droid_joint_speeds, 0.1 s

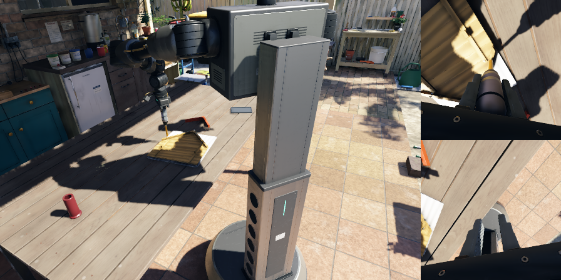R joints 87 25 -107 111 -73 -10 -5, 450 -171 237, 0 0 -100, 0 -100 0, 25. L joints 77 35 -105 84 -66 -8 51, 532 295 161, 0 -1 -100, 100 5 0, 32. Torso joints 898. Base. Camera -753 518 767, 80 -30 -51, -38 -93 -4

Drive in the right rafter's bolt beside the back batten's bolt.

[0.00, -0.01, 0.00, 0.00, -0.01, 0.00, 0.01, 0.77, 0.00, 0.01, 0.00, 0.01, 0.00, 0.00, 0.00, 1.00, 0.000, 0.000, 0.000, 0.00]
